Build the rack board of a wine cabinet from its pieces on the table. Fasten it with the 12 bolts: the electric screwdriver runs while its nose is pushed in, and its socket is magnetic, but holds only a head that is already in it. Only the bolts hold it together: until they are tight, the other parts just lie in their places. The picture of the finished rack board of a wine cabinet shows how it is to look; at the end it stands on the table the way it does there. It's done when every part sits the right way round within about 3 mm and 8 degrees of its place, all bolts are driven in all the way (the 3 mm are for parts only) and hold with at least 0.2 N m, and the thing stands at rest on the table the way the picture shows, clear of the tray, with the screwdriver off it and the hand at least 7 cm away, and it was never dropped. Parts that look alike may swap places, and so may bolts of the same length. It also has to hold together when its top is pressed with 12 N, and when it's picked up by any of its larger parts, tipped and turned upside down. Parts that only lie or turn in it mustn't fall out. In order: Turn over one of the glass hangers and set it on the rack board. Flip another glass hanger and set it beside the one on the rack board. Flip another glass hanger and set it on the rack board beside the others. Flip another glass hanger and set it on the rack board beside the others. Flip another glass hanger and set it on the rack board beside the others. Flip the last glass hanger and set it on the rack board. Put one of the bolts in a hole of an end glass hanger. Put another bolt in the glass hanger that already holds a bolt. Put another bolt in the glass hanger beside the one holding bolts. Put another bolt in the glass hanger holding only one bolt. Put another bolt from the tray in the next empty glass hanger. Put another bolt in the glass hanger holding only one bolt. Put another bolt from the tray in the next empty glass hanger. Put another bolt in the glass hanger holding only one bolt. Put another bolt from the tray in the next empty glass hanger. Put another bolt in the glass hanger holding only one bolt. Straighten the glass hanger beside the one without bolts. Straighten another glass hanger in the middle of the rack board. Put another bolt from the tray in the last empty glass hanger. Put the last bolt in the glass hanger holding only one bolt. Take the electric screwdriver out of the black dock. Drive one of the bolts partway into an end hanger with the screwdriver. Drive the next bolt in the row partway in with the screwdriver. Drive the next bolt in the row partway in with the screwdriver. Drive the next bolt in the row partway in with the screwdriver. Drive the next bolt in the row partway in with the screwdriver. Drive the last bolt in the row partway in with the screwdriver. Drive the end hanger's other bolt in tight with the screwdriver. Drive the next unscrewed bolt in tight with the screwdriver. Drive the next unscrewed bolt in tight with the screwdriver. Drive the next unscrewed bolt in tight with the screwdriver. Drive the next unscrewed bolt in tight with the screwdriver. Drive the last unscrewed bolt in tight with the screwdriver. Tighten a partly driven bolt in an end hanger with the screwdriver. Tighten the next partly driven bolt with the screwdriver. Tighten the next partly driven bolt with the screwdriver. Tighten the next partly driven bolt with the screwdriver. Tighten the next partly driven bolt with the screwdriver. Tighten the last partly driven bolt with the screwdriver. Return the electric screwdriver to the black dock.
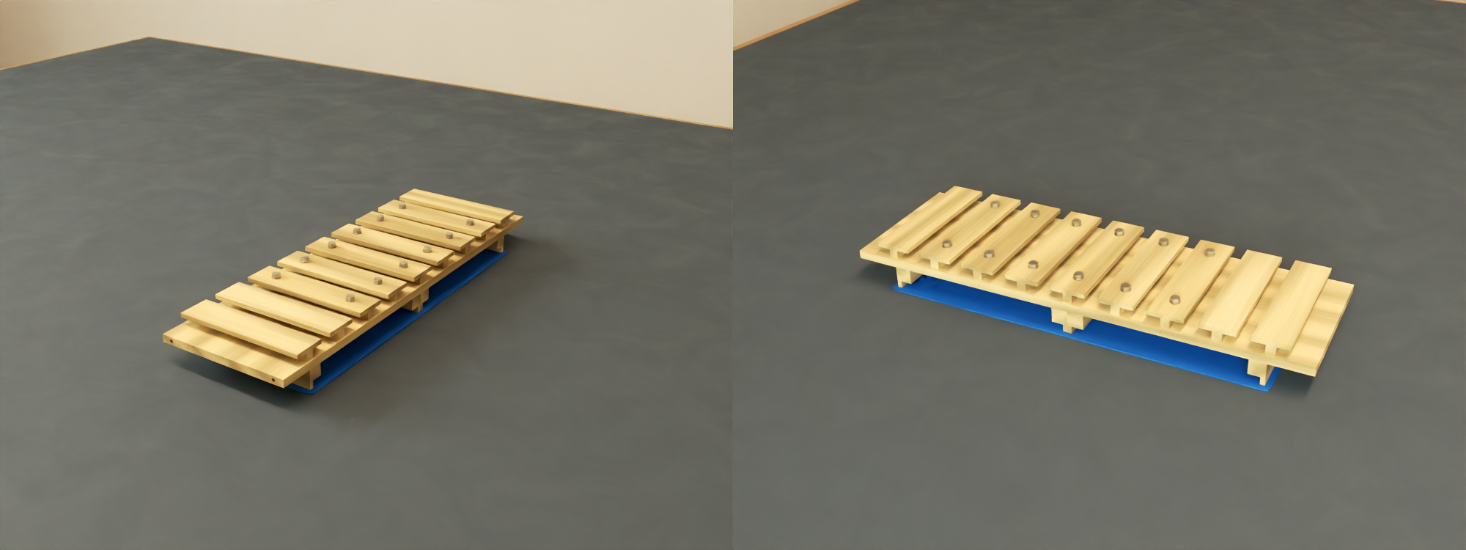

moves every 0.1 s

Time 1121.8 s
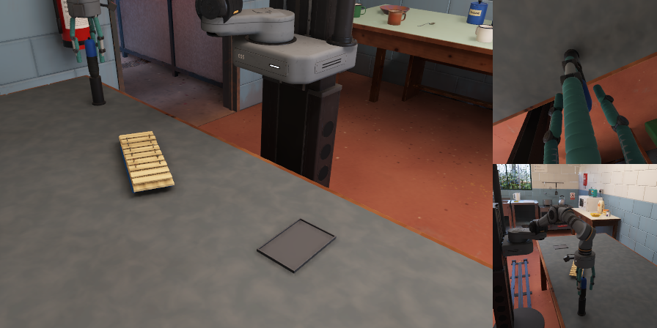C529 R370612635501600500412501547071e422525611

R499519500
R499512500
R499506500
R500503499
hold
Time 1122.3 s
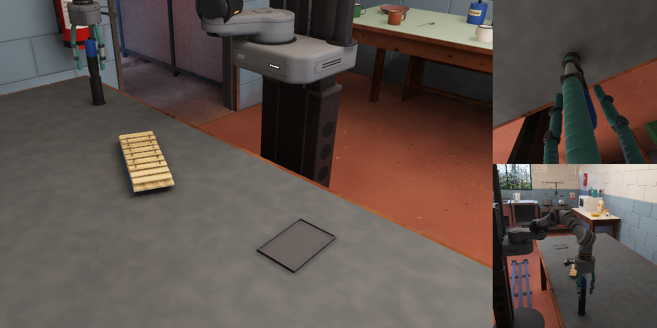C529 R370617635500600500412500547071e421528611

hold
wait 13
R500500500500500500460
R500500500500500500460
R500500500500500500460
R500500500500500500460
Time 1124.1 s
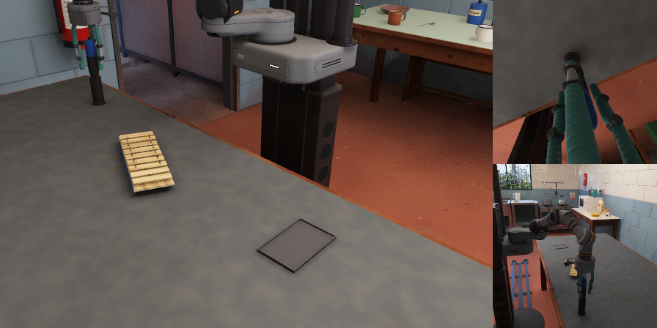C529 R370617635500600500412500547051e421528611

hold
hold
hold
hold
hold
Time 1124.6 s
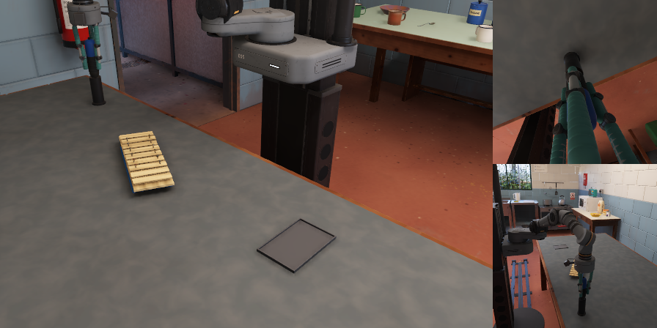C529 R370617635500600500412500547035e421528611

hold
hold
hold
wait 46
R500496500
R500489500e501489500
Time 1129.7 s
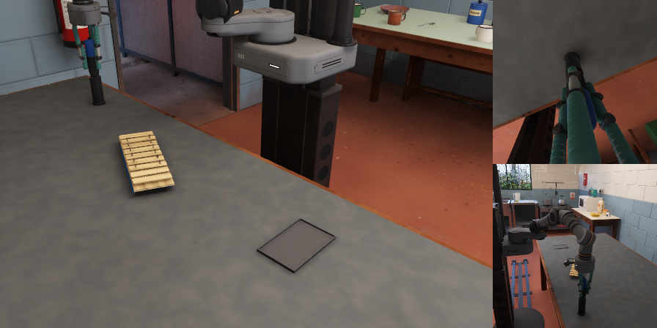C529 R370617635500600500412500547035e422527611

R500479500e500479500
R500473501e500474500
R501474501e500475500
R500479500
R500487499e500488499
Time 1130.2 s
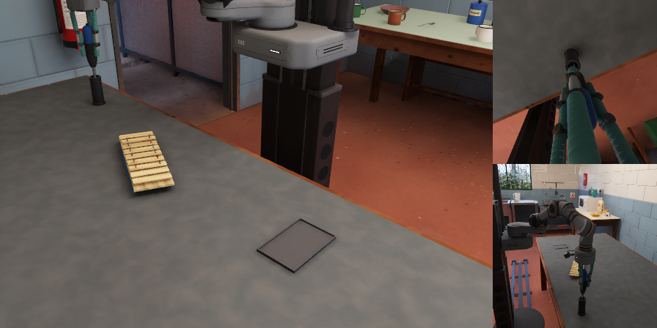C529 R370605635500600500412500547035e422516611

hold
hold
hold
hold
hold
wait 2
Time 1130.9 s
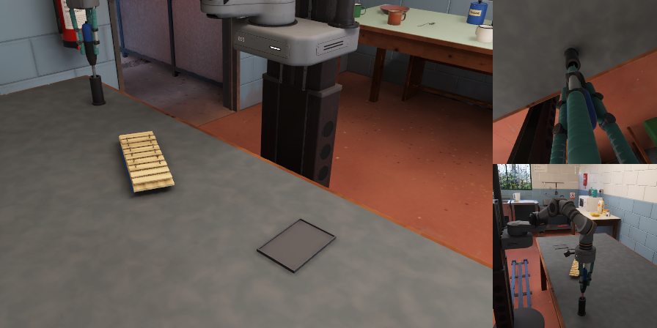C529 R370604635500600500412500547035e422515611

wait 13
R501497500
R501492500
R501486500
R501479500
R500474499
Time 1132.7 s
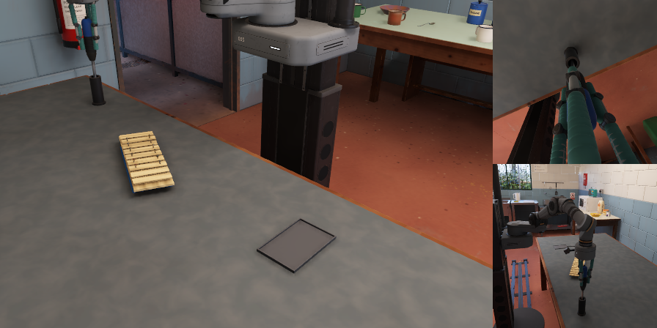C529 R370599635500600500412500547035e423512611

R499469497
R502470494
R507473491
R514480485
R520486478
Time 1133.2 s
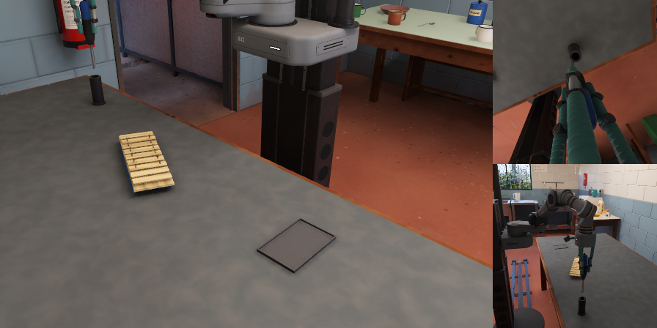C529 R373585631500600500412500547035e427504607

R525492470
R527495464
R529497461
R530498461
R530498461
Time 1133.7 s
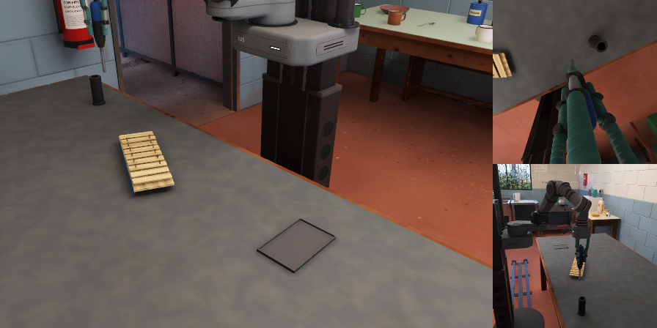C529 R387583612499600500412499547035e440492592

R529499459
R529500459500499500500
R529500460e527490471
R530500461
R530501460
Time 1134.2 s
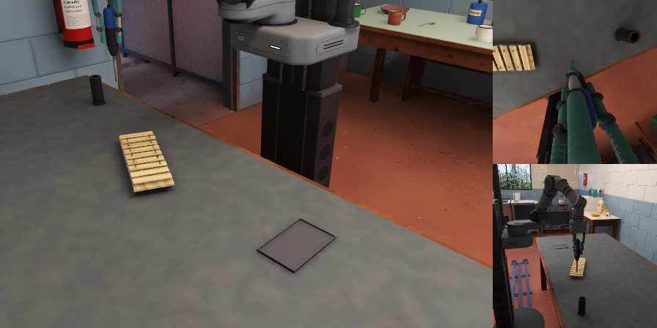C529 R403584590498600500411499546035e456485576

R530502459
R530501459
R530499459
R529498459
R526501463
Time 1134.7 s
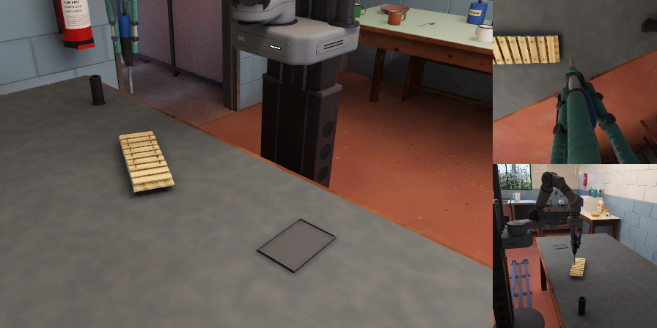C529 R419584568499600501411498546035e470481563

R522506468
R516511476
R511516484499500500500
R506521491
R503525497
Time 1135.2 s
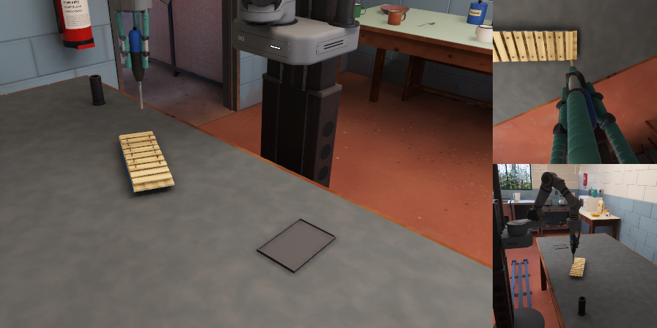C529 R426591557499600500411499546035e474482558

R500525500
R500522500
R500517499
R500512500
R500506500
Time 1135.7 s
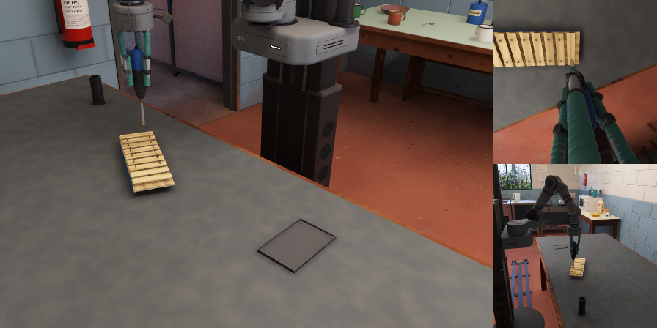C529 R426604556499600500411499546035e467486558

hold
R500499500
hold
hold
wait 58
R500502501e502505499
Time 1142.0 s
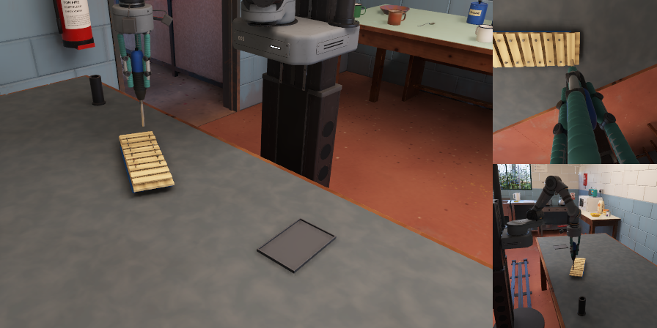C529 R426604556499600500411499546035e467486558

R500508501e502512499
R501513500e501515500
R500514499e502515500
R499507500
hold
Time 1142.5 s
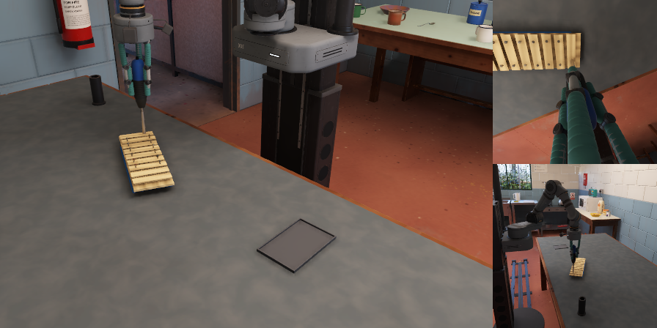C529 R426610556499600500411499546035e467493557

hold
R501500500
hold
hold
hold
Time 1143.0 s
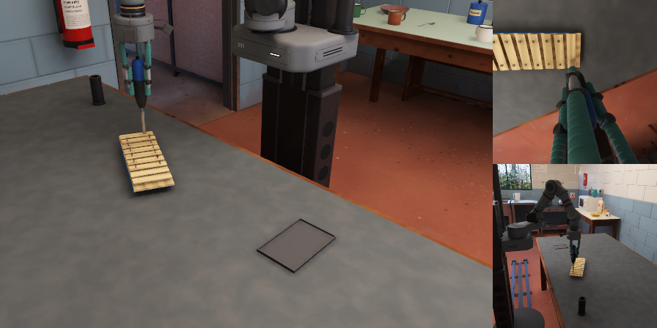C529 R426610557499600500411499546035e467493557

hold
hold
R500500500
hold
R500499500
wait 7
R500500500
hold
hold
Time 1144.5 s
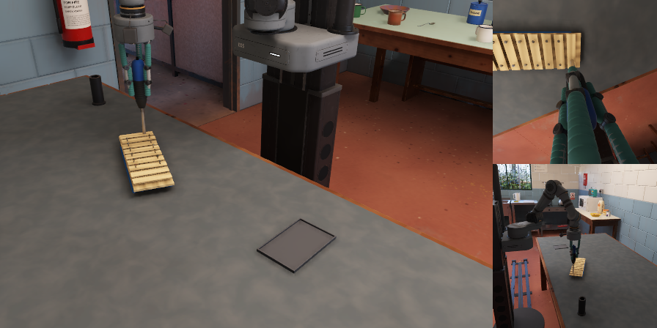C529 R426610556499600500411499546035e467493557

hold
hold
hold
hold
hold
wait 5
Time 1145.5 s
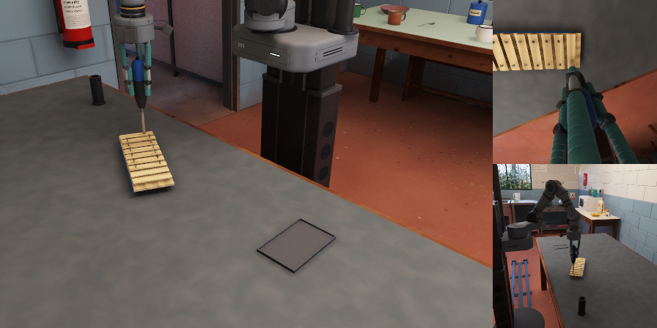C529 R426610556499600500411499546035e467493557

hold
hold
hold
hold
hold
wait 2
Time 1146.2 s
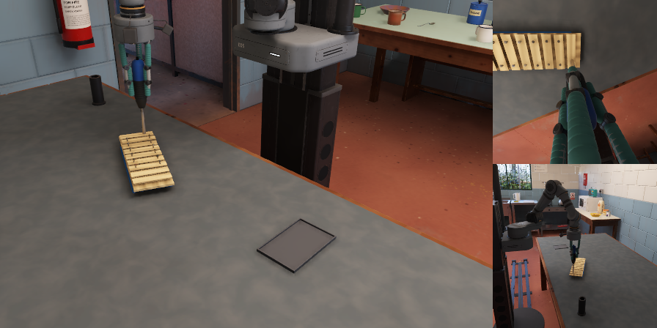C529 R426610556499600500411499546035e467493557

hold
hold
hold
hold
hold
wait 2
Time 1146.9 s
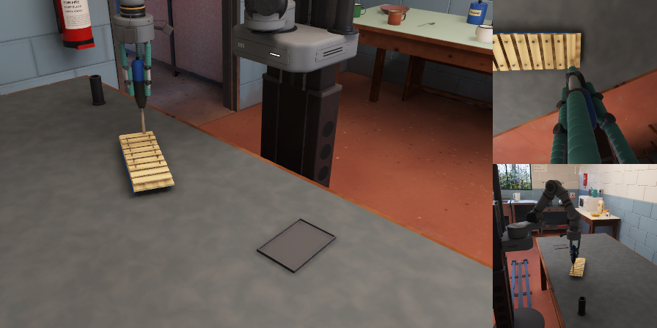C529 R426610556499600500411499546035e467493557

hold
hold
hold
hold
hold
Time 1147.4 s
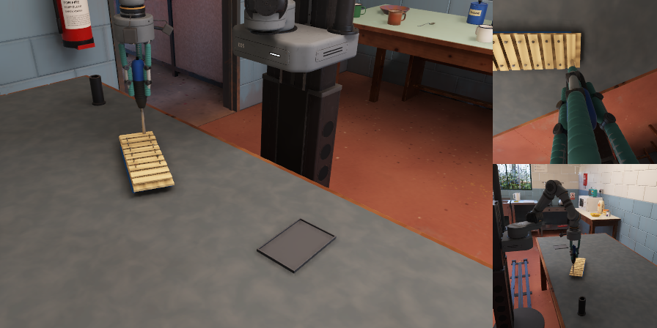C529 R426610556499600500411499546035e467493557

hold
hold
hold
hold
hold
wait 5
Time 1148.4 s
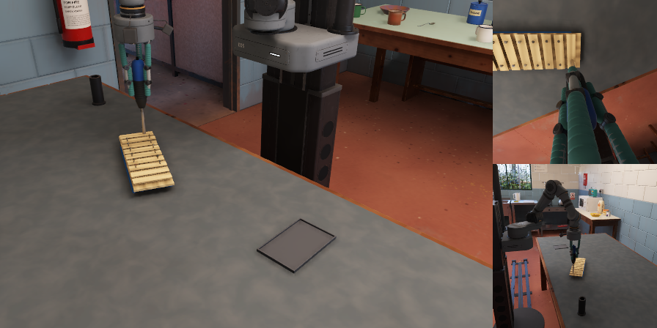C529 R426610556499600500411499546035e467493557

hold
hold
hold
hold
hold
hold
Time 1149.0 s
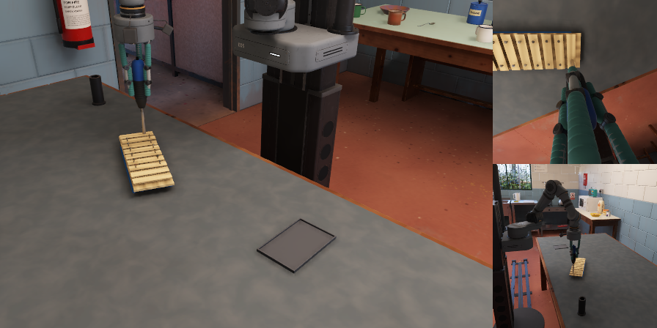C529 R426610556499600500411499546035e467493557

hold
hold
hold
R500498500
R501496500
R501493499
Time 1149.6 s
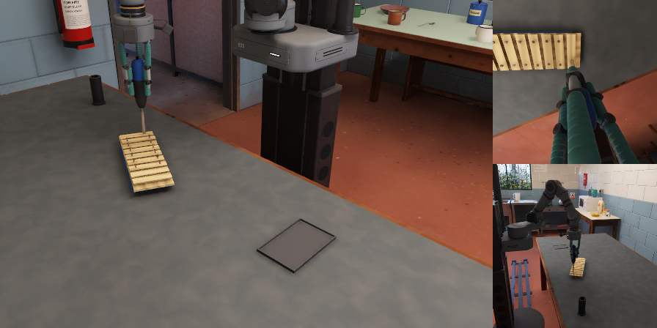C529 R426610556499600500411499546035e467493557

R502491498
R503491496
R506494493
R508498490500500499500
R509499488
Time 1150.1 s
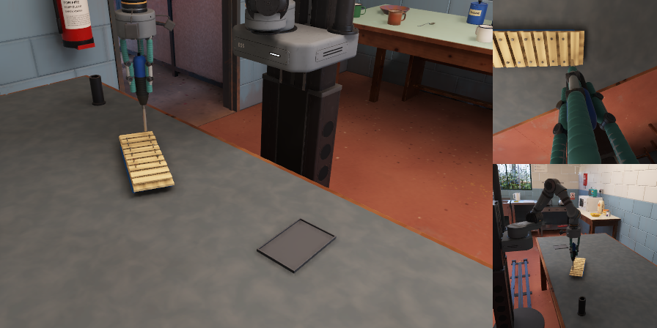C529 R429607553499600500411499546035e470491556

R508499489
R506499492
R504500495
R501500498500500499500
hold
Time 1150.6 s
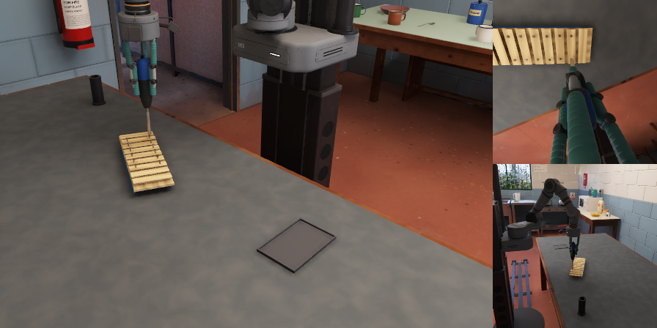C529 R431607550500600500411500546035e472491554

hold
hold
R501498500
hold
hold
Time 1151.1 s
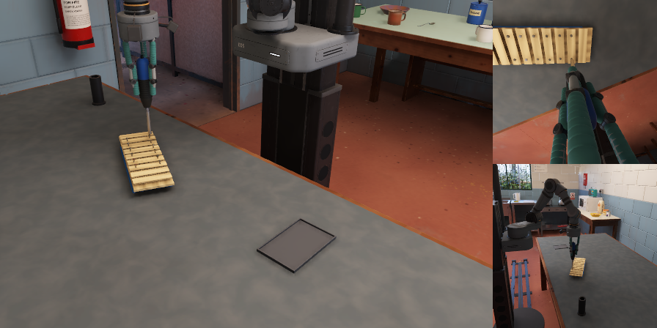C529 R431607550500600500411500546035e472491554

R500499500
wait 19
R499499499
R498498498
hold
hold
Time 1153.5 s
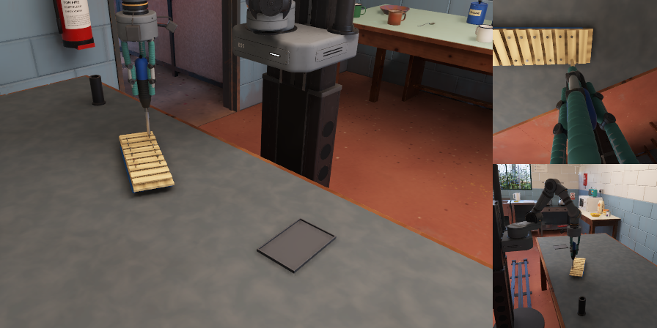C529 R431607549501600500411500546035e471491553

hold
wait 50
R500501500
R500504500
R501504500e502506500
R501502500
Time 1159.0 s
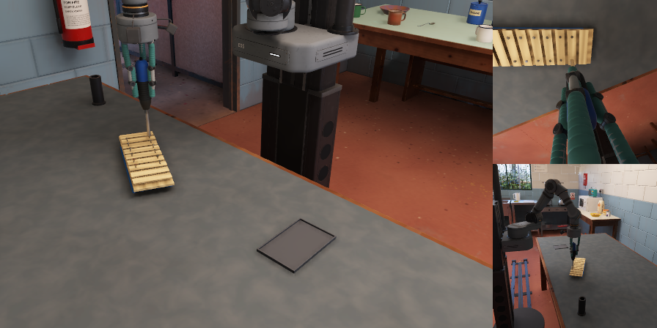C529 R431609549500600500411501546035e471492553

hold
hold
hold
hold
hold
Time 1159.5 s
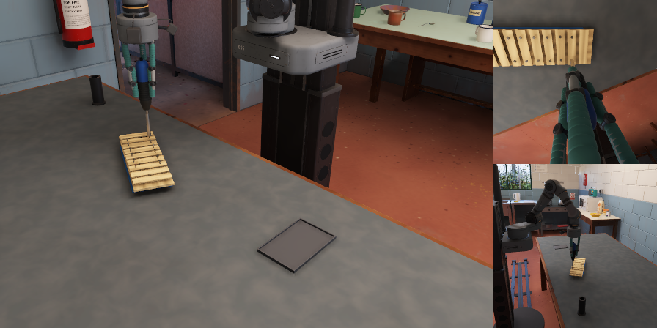C529 R431608549500600500411501546035e472492554

hold
hold
hold
hold
hold
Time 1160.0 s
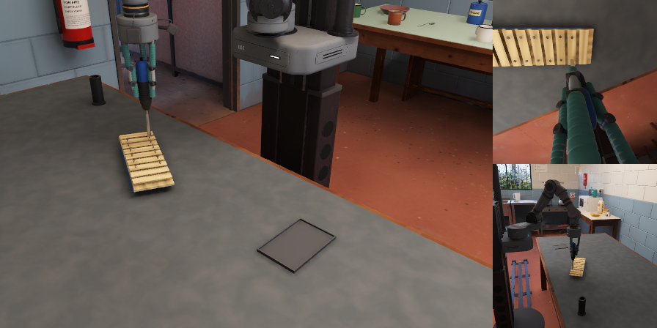C529 R431608549500600500411500546035e472492554

hold
hold
hold
hold
hold
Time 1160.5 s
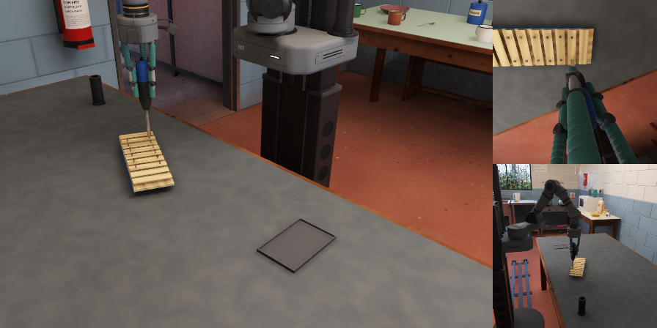C529 R431608549500600500411500546035e472492553

hold
hold
hold
hold
hold
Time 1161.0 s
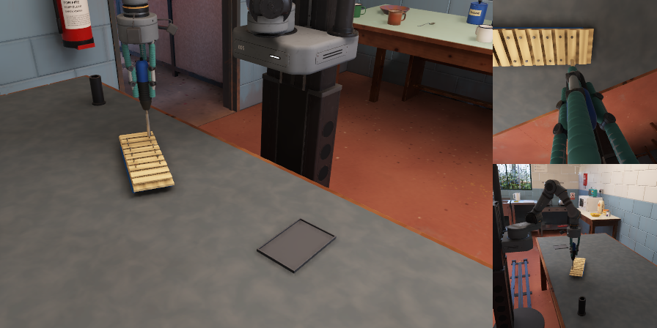C529 R431608549500600500411500546035e472492553

hold
hold
hold
hold
hold
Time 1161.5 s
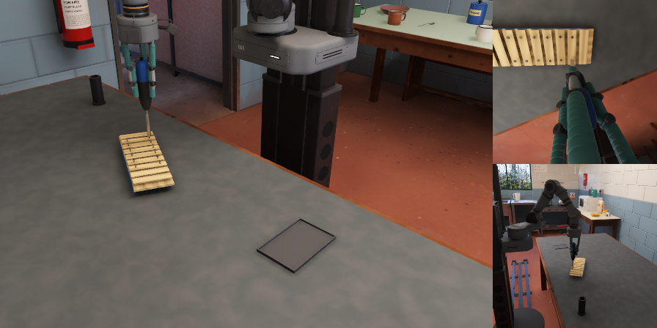C529 R431608549500600500411500546035e472492553

R500499501
hold
R499498501
hold
hold
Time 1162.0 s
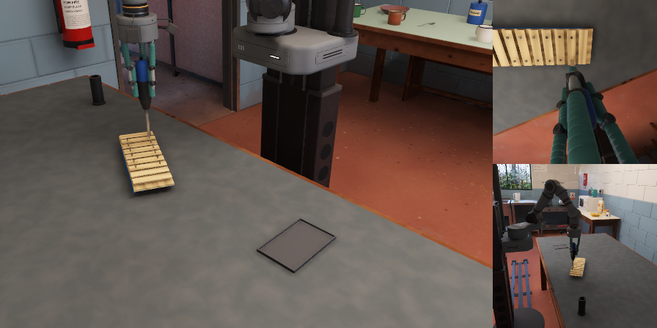C529 R431608549501600500411501546035e472492554

hold
hold
hold
hold
hold
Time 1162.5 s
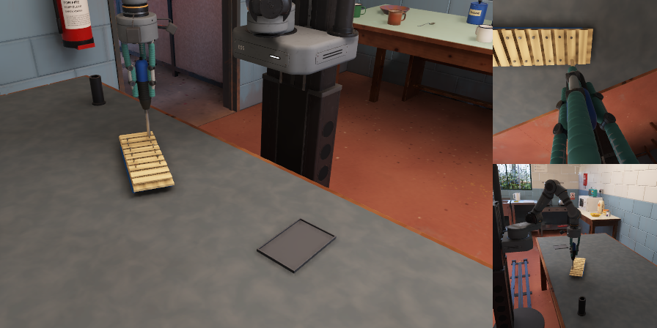C529 R431608549501600500411500546035e472492554

hold
hold
hold
hold
hold
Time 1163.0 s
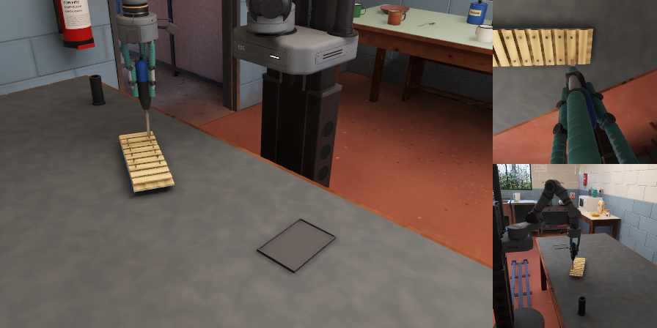C529 R431608549501600500411500546035e472492554

hold
hold
hold
hold
hold
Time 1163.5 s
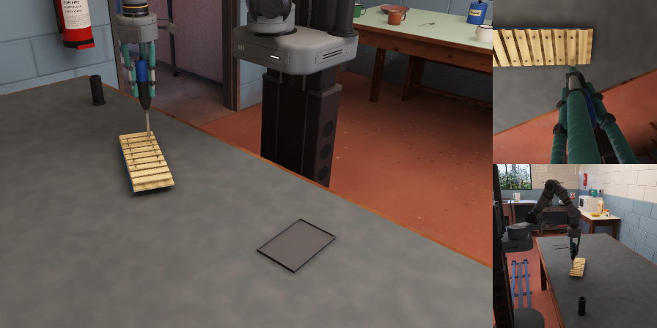C529 R431608549501600500411500546035e472492554

hold
hold
hold
hold
hold
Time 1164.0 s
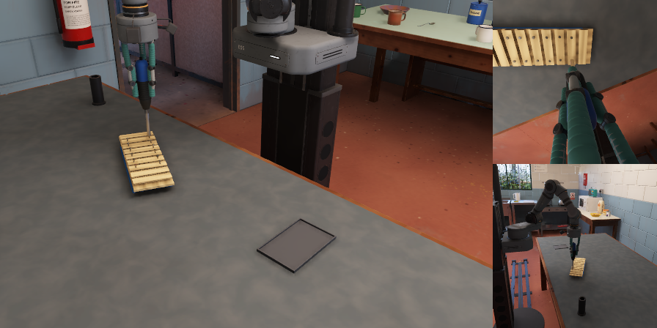C529 R431608549501600500411500546035e472492554

hold
hold
hold
hold
hold
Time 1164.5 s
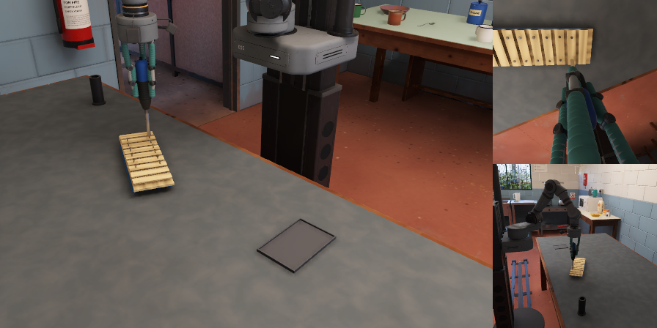C529 R431608549501600500411500546035e472492554

hold
hold
hold
hold
hold
